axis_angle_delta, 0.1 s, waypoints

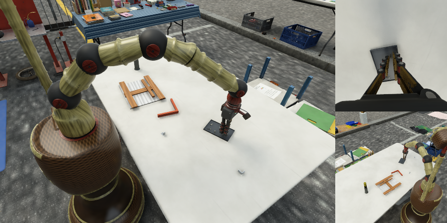R 692 -342 41, 0 0 -100, -97 -24 0, 11. Base. Camera 77 -776 814, 38 63 -68, 86 -52 -1

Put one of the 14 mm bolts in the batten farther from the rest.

position: 0.0 -0.1 -0.8; rotation: -0.44 0.03 0.90 0.4; gripper: 1.2
base: 0.0 -0.1 0.0
